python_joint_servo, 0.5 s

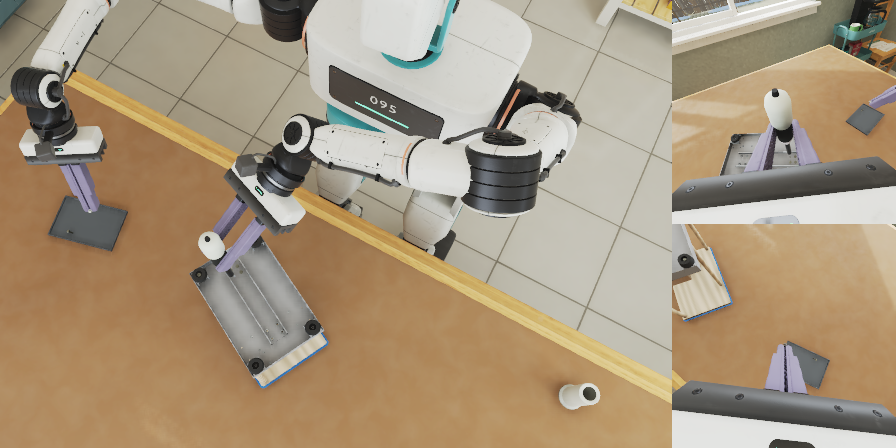R joints 89 84 -86 97 -81 71 -20, 485 -442 164, 34 23 -91, 53 -85 -1, 2. L joints 134 -3 -111 109 -111 59 106, 473 -128 290, 74 -27 -62, -34 -94 -1, 29. Torso joints 319. Base. Camera 624 176 1220, -30 -16 -94, -49 87 0
right.servo_j([1.559, 1.471, -1.505, 1.696, -1.410, 1.235, -0.350])
right.gripper.move(0.002)
left.servo_j([2.336, -0.055, -1.945, 1.906, -1.941, 1.025, 1.850])
left.gripper.move(0.029)
torso.move(0.319)
base.move(0.000, 0.000, 0.000)

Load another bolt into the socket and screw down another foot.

right.servo_j([1.420, 1.362, -1.459, 1.308, -0.785, 1.489, -1.520])
right.gripper.move(0.000)
left.servo_j([2.337, -0.055, -1.944, 1.908, -1.941, 1.026, 1.852])
left.gripper.move(0.000)
